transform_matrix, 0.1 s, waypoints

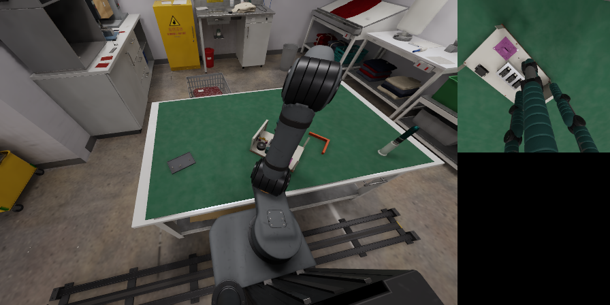R 437 -209 249, -1 0 -100, -73 69 1, 58. Base. Camera 12 155 772, 58 -13 -80, -22 -98 0
matrix: -0.685 -0.728 -0.009 0.437 -0.728 0.685 0.002 -0.209 0.004 0.008 -1.000 0.249; gripper: 0.058
base: 0.000 0.000 0.000

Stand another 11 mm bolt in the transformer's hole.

matrix: -0.685 -0.729 -0.008 0.437 -0.729 0.685 0.002 -0.211 0.004 0.007 -1.000 0.249
base: 0.000 0.021 0.000
